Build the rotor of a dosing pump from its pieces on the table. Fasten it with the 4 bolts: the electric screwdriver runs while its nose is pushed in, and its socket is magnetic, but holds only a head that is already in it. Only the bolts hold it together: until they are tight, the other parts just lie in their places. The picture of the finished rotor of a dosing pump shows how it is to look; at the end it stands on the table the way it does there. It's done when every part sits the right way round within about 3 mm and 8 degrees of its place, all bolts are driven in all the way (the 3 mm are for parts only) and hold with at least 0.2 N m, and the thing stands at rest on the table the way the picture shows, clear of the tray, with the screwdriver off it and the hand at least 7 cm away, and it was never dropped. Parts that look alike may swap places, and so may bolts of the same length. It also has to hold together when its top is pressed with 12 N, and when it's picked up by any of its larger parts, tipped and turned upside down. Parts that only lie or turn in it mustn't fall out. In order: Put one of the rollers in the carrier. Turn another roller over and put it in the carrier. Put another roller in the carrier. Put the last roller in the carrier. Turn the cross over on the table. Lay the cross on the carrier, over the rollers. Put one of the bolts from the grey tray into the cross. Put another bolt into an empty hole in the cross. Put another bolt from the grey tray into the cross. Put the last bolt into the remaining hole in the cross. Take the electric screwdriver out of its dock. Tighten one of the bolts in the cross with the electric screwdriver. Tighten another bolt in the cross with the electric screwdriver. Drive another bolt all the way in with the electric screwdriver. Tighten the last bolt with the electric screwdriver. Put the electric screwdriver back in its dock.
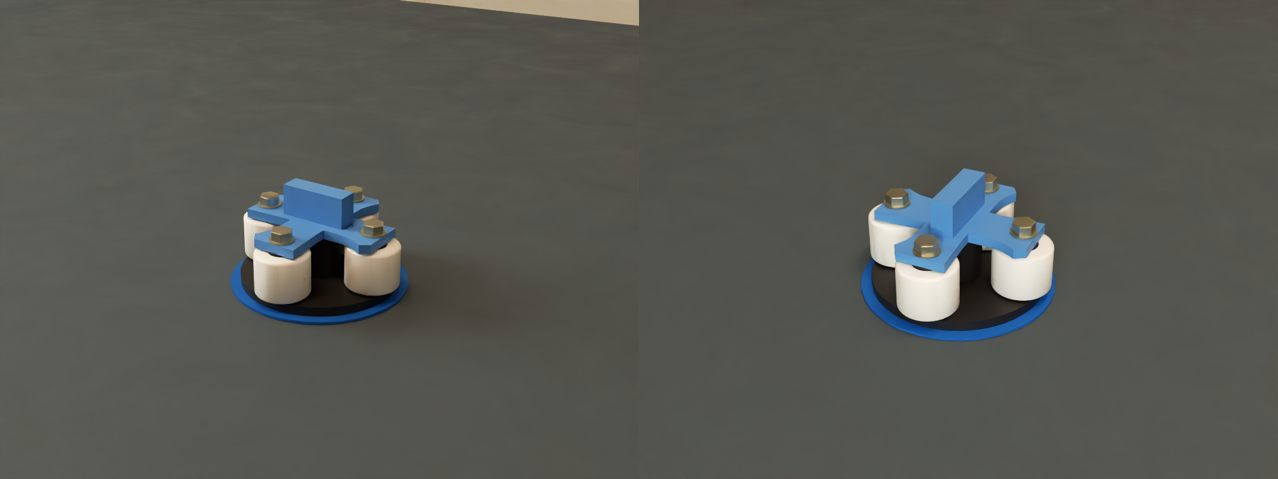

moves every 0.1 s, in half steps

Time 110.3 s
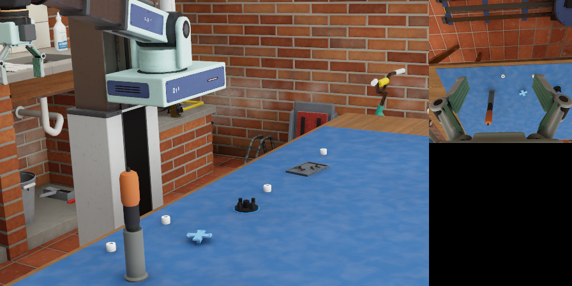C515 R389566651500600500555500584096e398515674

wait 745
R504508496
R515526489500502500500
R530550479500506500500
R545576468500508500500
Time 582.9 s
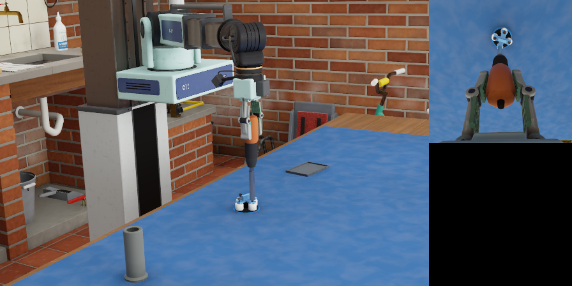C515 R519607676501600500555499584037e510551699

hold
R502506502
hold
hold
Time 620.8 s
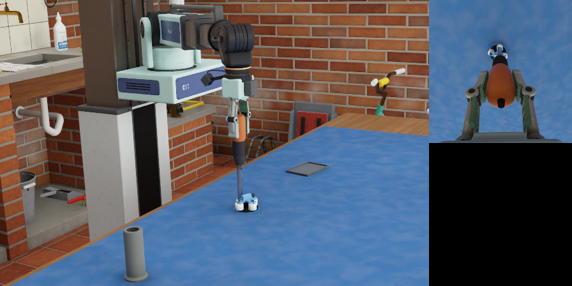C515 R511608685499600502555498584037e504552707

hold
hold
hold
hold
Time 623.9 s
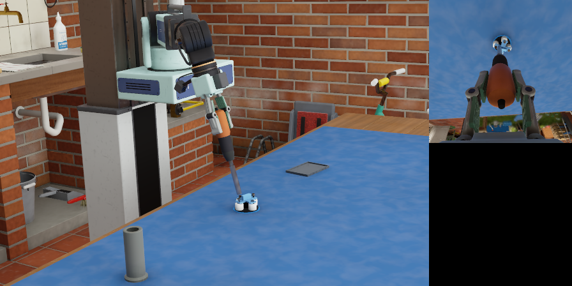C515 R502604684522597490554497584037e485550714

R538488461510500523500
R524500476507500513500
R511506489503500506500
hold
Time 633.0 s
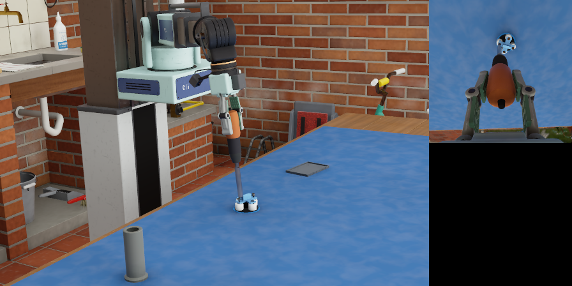C515 R507604679511599494554499584037e495549706

R483498512
R485500511498500496500
R489504507
R496506504
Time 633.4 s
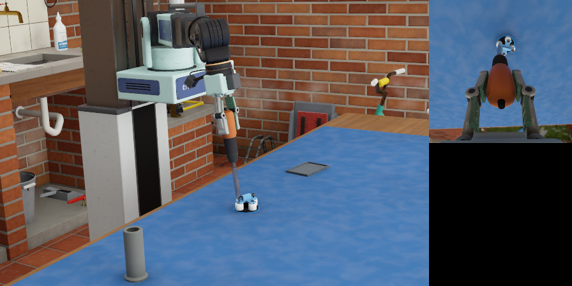C515 R505604680513599493554498584037e492549708

R500506502
R504504498
R506500497
R507498495
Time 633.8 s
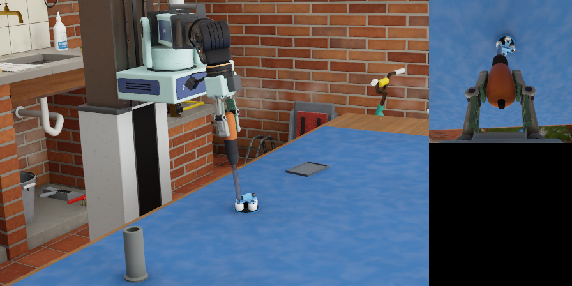C515 R505605680513599493554498584037e492550708

R515496487505500507500
R532496475514500519500
R537496471518500522500
R524498480512500517500
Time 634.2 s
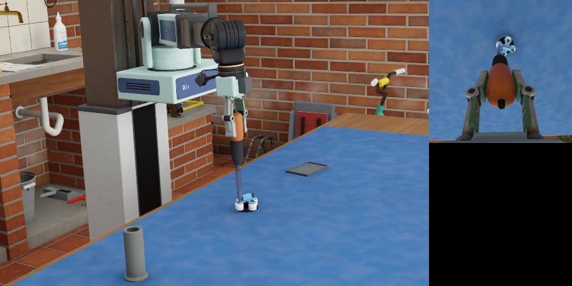C515 R510605677503600501555498584037e500549701

hold
R498498502500500500500
hold
hold
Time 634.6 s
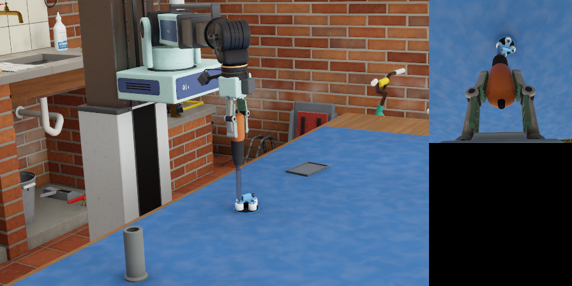C515 R510605676502600501555497584037e502549699

hold
hold
hold
hold
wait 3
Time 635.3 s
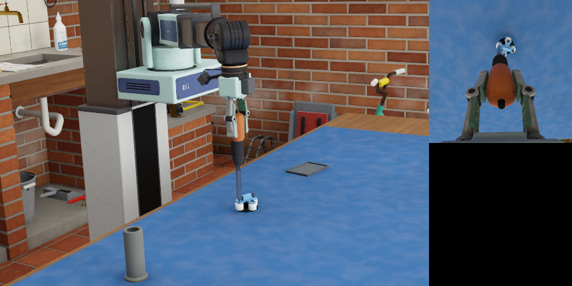C515 R510605676502600501555497584037e502549699

hold
hold
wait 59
R502500502
R502504502
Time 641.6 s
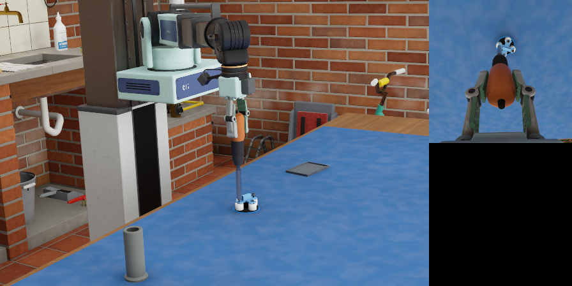C515 R510605676502600501555497584037e502549699

R502506502
R502506500
R500508500
R500510500
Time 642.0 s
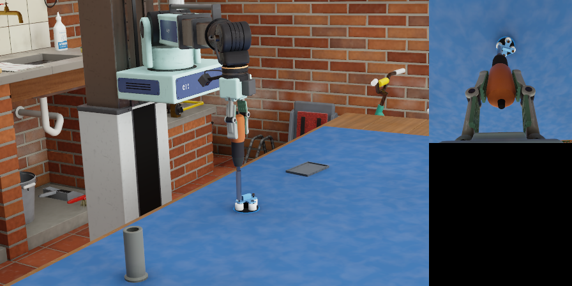C515 R511606677502600501555498584037e502550700

hold
hold
hold
R500508498
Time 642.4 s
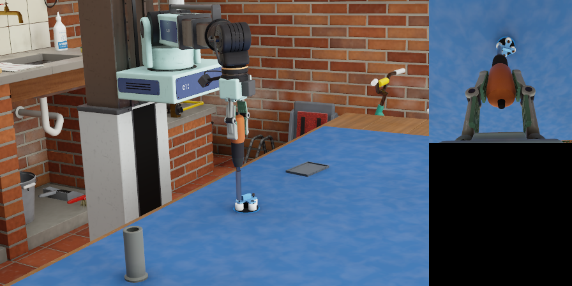C515 R510606677502600501555498584037e502550700

hold
hold
hold
R500506500
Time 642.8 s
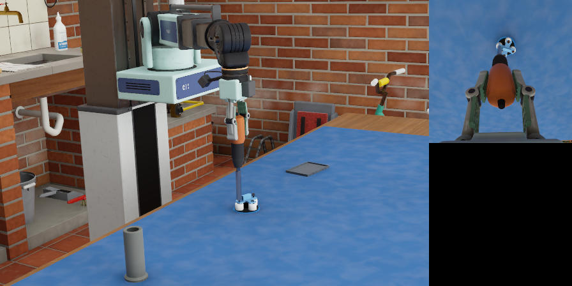C515 R510607676502600501555498584037e502551699

hold
hold
R500506500
hold
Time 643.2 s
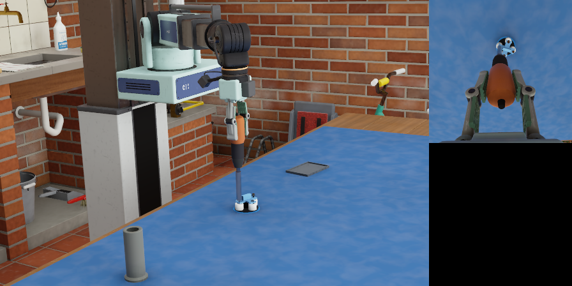C515 R510607676502600501555498584037e502551699

hold
R502506500
R500508500
hold
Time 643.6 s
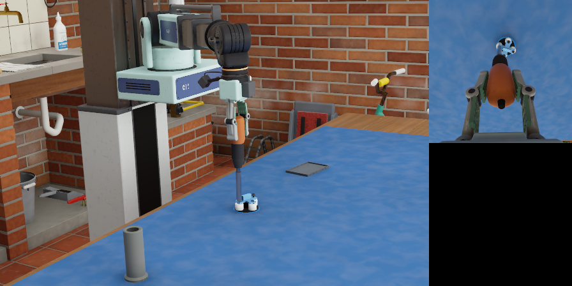C515 R510607677502600501555498584037e502551699

hold
hold
R502506500
R502508500
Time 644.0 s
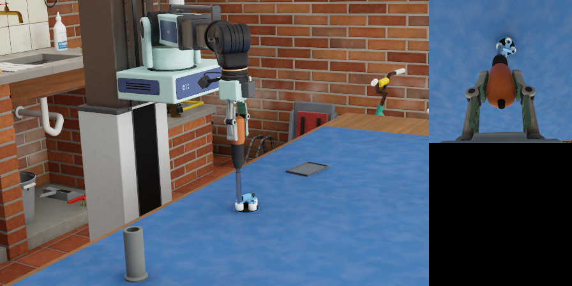C515 R510607677502600501555498584037e502551699

hold
hold
hold
hold
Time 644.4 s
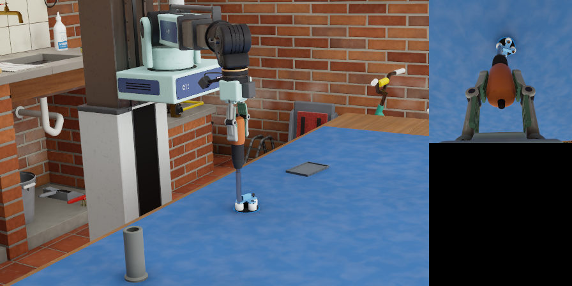C515 R510608677502600501555498584037e502551699

hold
hold
hold
hold
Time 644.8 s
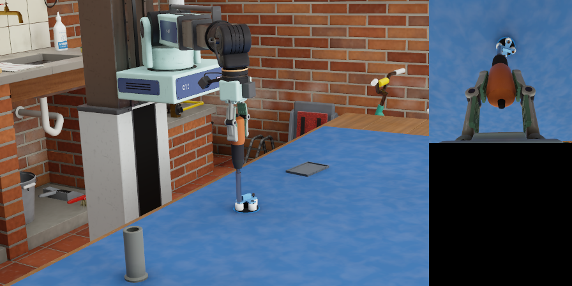C515 R510608677502600501554498584037e502551699

hold
hold
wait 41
R494502495505500494500
R485498487509500489500
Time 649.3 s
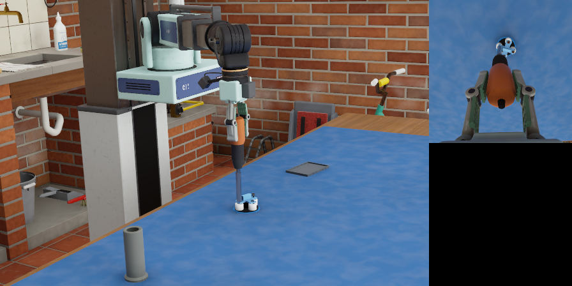C515 R510607676502600502555497584037e502551699

R470498477516500479500
R457502468523500470500
R447508461528500462500
R442514457530500461500
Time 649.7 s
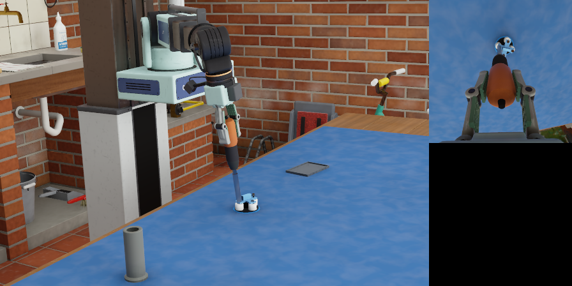C515 R504607672516598513553480582037e490552688

R442518457530500461500
R445522459530500463500
R457518468523500470500
R470512479516500479500
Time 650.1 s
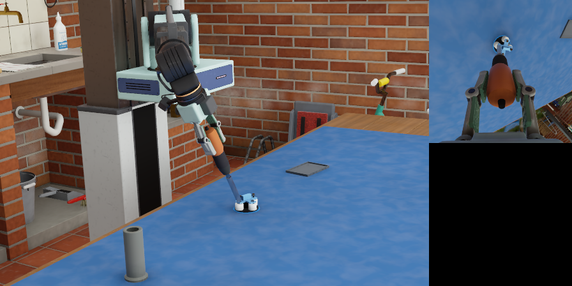C515 R495611664537588529546456577037e473560673

R487498491
R496486498
R504476504498500502500
R509472509496500504500
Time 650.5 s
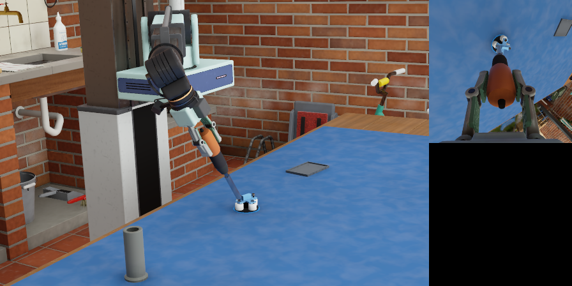C515 R493610663540586532544452576037e470560670

R520474520489502509500
R533478533485502513500
R552482551476502520500
R568480564468502525500
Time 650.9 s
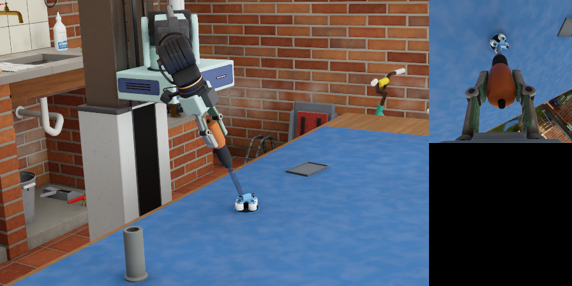C515 R498606668534591524548461579037e477554679

R578480573461504529500
R581480578461504529500
R576482571463504527500
R565482560470502521500
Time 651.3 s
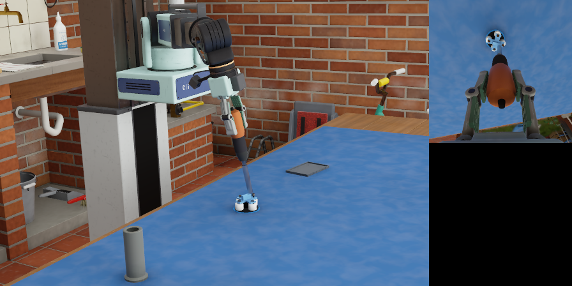C515 R511603681519598502554488583037e495549704

R548490545479502514500
R530500529487500509500
R515506515493500505500
hold
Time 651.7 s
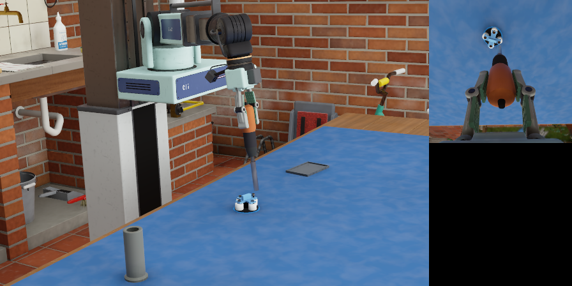C515 R518603687512599491555501584037e503548715

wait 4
R500498500
hold
hold
R500498500498500500500
hold
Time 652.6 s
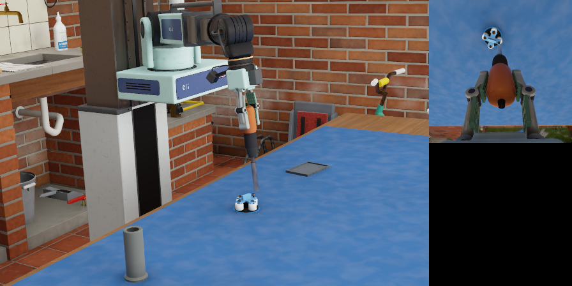C515 R518603687511599491555502584037e503548716

hold
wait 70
R498498502
R493498505
R489500511
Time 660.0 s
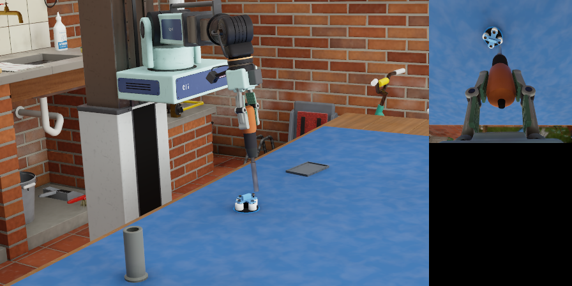C515 R518603687511599490555502584037e503548716

R487502513
R487506511
R491508507
R496508504
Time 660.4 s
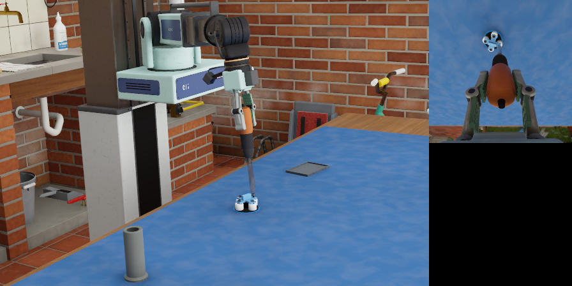C515 R516604689511599490555502584037e501549718

R500506500
R502504498
R504502496
R507498491504500502500
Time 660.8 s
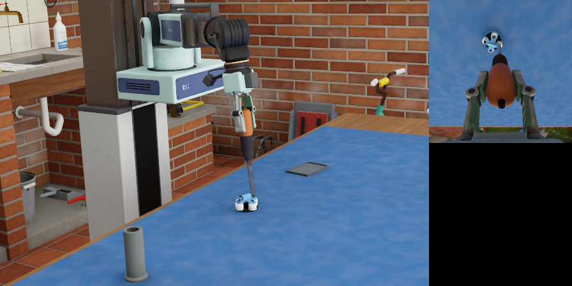C515 R516605689511599490555502584037e501550718

R518498476515500511500
R530496463523500516500
R525498468521500516500
hold
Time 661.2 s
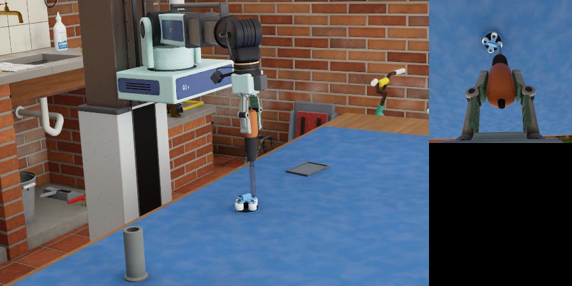C515 R519605684503600500555498584037e509550707

R502498498
hold
hold
hold
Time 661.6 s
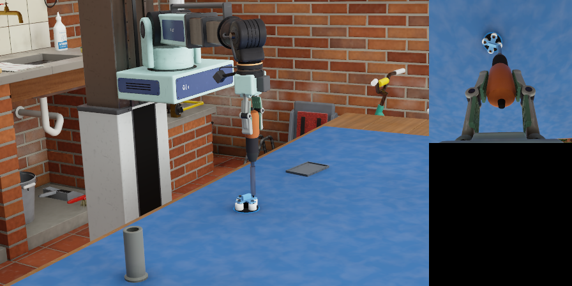C515 R520605684502600501555498584037e510550706

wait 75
R500500500
R500502500
R500504500
R500504500
R500506500
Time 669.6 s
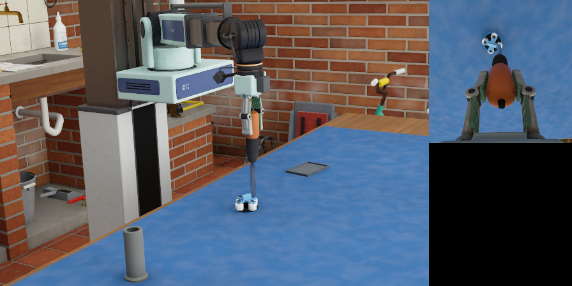C515 R520606684502600501555498584037e510550706

R500508500
R500508500
R500508500
hold
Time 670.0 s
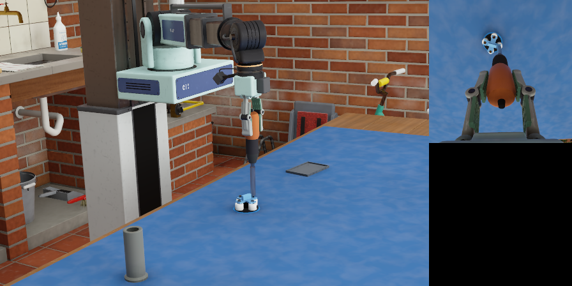C515 R520606684502600501555498584037e510550706

hold
R500506500
hold
R500506500
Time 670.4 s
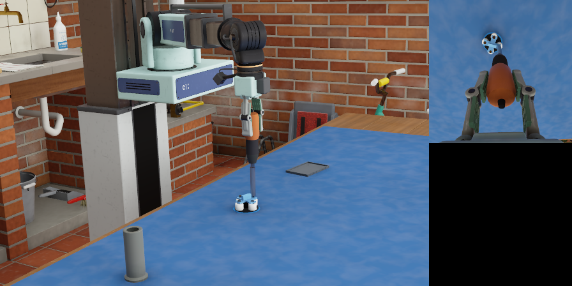C515 R520607684502600501555498584037e510551706

R500508500
hold
hold
hold
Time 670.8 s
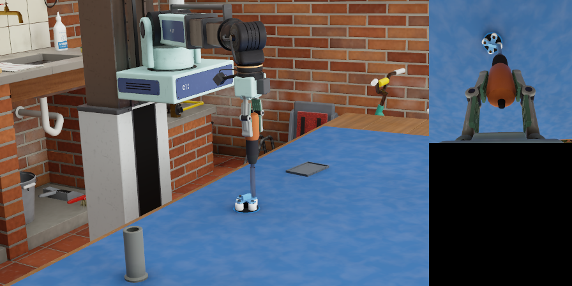C515 R520607684502600501555498584037e510551706

hold
R500508500
hold
hold
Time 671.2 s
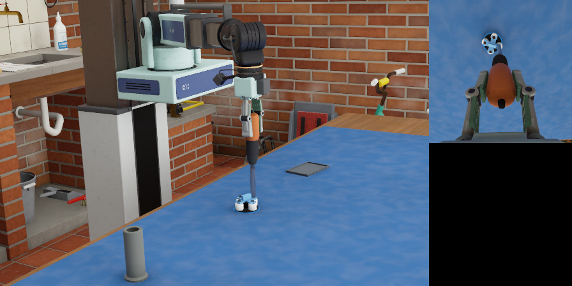C515 R520607684502600501555498584037e510551706

hold
hold
R500508502
hold
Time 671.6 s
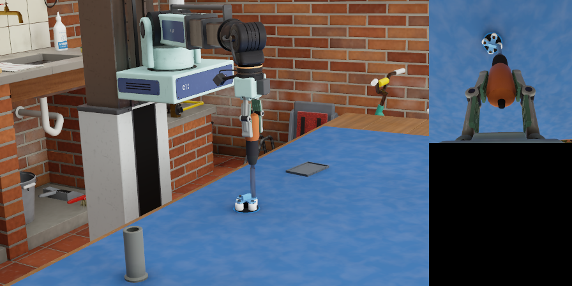C515 R520607684502600501555498584037e510551706

R500508500
hold
hold
R500508500
